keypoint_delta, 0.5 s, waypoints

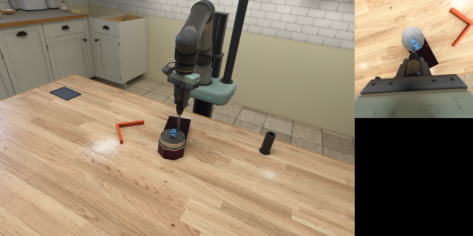R 46 399 750, 0 100 -1, -79 0 61, 30. Base. Camera 617, 4 53 85, 100 -8 0

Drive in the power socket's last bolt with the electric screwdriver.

R474487497477500518523500482
